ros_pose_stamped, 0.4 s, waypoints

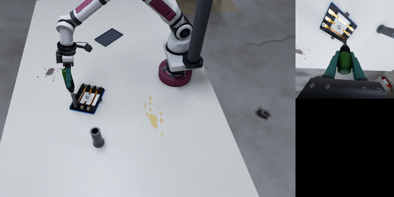R 498 119 919, 20 19 -96, -17 97 16, 34. Camera 275 837 1661, -10 -61 -78, -99 15 1
pose: {position: {x: 0.4978, y: 0.1188, z: 0.9192}, orientation: {x: -0.077, y: 0.987, z: 0.089, w: 0.109}}
gripper: {position: 0.0338}

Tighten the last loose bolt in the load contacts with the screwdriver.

pose: {position: {x: 0.4985, y: 0.1271, z: 0.9188}, orientation: {x: -0.079, y: 0.990, z: 0.061, w: 0.104}}
gripper: {position: 0.0000}
